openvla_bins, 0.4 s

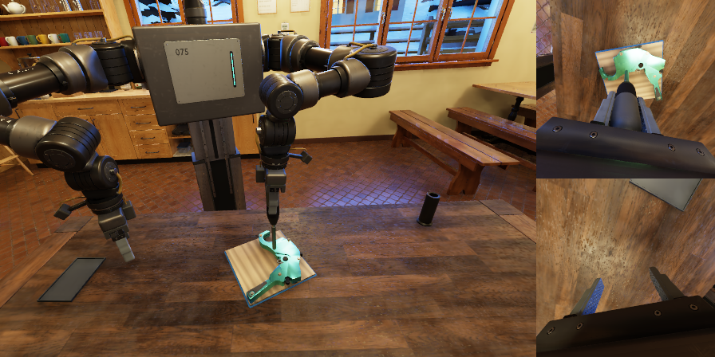R -362 170 610, 5 87 49, -56 -38 74, 80. L 10 71 648, -4 88 48, 7 48 -87, 35. Base. Camera 572, -5 -87 -49

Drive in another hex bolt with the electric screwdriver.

128 128 128 128 128 128 186 128 129 128 128 128 128 1 128 128 128
